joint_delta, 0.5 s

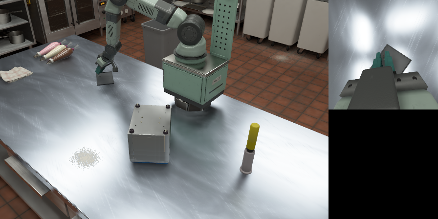R joints 63 61 -12 109 -1 -24 18, 148 -576 40, 8 -58 -81, -99 -13 0, 12. Camera 1136 790 892, -62 -54 -57, -66 75 0

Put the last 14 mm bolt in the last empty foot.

R495520498489510494503500
